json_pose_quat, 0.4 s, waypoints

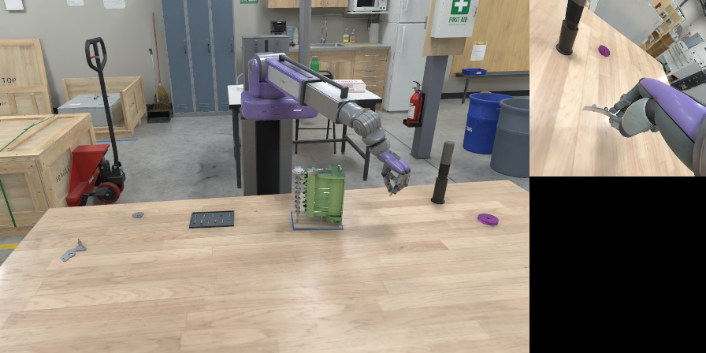R 710 324 122, 2 -6 -100, 48 87 -5, 0, tips 15 41 122, 23 54 121, 6 55 122, -8 29 64, -17 31 57. Base. Camera 1733 -184 659, -91 8 -42, 10 100 -1
{"arm": {"position": [0.710, 0.324, 0.122], "rotation": [0.018, 0.250, 0.968, -0.028], "gripper": 0.000, "thumb": [0.015, 0.041, 0.122], "index": [0.023, 0.054, 0.121], "middle": [0.006, 0.055, 0.122], "ring": [-0.008, 0.029, 0.064], "little": [-0.017, 0.031, 0.057]}, "base": [0.000, 0.000, 0.000]}

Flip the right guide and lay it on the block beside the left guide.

{"arm": {"position": [0.695, 0.253, 0.206], "rotation": [0.008, 0.481, 0.876, -0.025], "thumb": [0.015, 0.049, 0.119], "index": [0.023, 0.051, 0.120], "middle": [0.006, 0.050, 0.121], "ring": [-0.008, 0.029, 0.063], "little": [-0.016, 0.031, 0.058]}}
